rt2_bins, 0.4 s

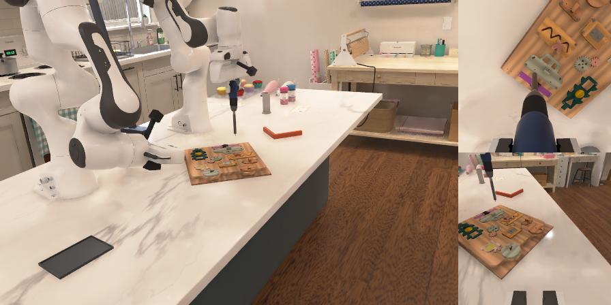R 462 -321 185, 21 94 -27, 98 -22 0, 13. L 394 147 260, 2 -1 -100, -16 -99 1, 34. Camera 1167 -1151 567, -50 80 -35, 86 51 -6

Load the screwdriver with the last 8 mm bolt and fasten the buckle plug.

0 128 128 128 128 128 128 214 121 152 105 128 128 119 177
